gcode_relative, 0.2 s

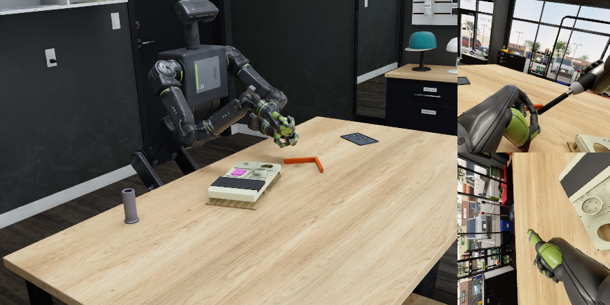R 716 -194 219, 89 45 6, 36 -63 -69, 0, tips 66 95 80, 22 39 76, 5 34 72, -11 33 71, -29 43 75. L 603 -100 76, 64 -57 -52, -76 -58 -30, 0, tips 18 -38 106, 19 -52 107, 7 -44 67, -10 -41 60, -21 -40 54. Base. Camera 1712 -1724 731, -62 71 -32, 76 64 -6

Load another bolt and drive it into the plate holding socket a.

T2 G91 G1 X-0.2 Y0.1 Z0.4
